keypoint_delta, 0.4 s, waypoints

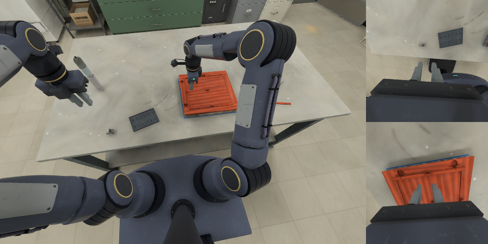R 45 588 527, 0 100 1, -6 -1 100, 27. L -349 407 286, 0 100 -1, 99 0 15, 23. Base. Camera 689, 0 89 46, 100 0 0

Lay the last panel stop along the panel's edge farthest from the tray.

R629492488477500499522500501 L500500500 B500500500
